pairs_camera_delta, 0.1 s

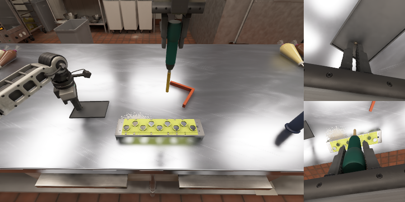R 55 -156 358, 0 68 74, 100 0 0, 34. L -322 24 588, 0 71 71, 43 64 -64, 8. Base. Head 0 45. Camera 450, 0 -71 -71

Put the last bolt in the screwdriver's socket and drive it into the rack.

R: position x=+0 y=+0 z=-1 grip=-10 | L: position x=-1 y=+4 z=+2 grip=+1 | base forward=+0 left=+0 turn_left=+0.0
